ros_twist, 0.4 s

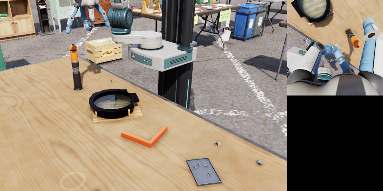R 463 24 1100, -3 -2 -100, -9 -100 2, 0, tips 0 -7 156, 98 0 155, 0 8 156, -97 0 156. Base. Camera 1058 1098 1354, -58 -68 -45, -76 65 0

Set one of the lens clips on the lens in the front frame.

twist: {linear: {x: 0.076, y: 0.188, z: -0.042}, angular: {x: 0.00, y: 0.03, z: 0.40}}
gripper: {position: 0.000}
thumb: {thumb_x: 0.000, thumb_y: 0.000, thumb_z: 0.000}
index: {index_x: 0.000, index_y: 0.000, index_z: 0.000}
middle: {middle_x: 0.000, middle_y: 0.000, middle_z: 0.000}
ring: {ring_x: 0.000, ring_y: 0.000, ring_z: 0.000}
cmd_vel: {linear: {x: 0.000, y: 0.000}, angular: {z: 0.000}}
